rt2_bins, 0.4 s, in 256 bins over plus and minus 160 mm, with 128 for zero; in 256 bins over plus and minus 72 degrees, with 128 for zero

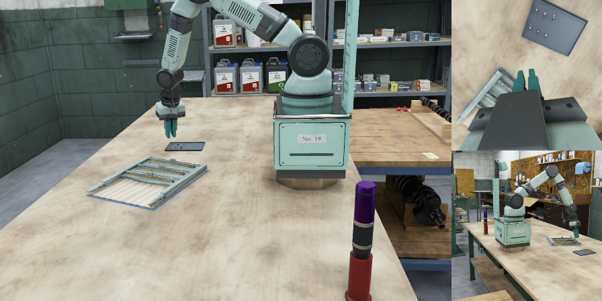R 478 -178 857, 14 -22 -97, -84 -55 0, 11. Camera 80 1213 1284, 13 -93 -33, -99 -12 -5

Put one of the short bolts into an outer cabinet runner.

0 124 64 121 120 124 107 226
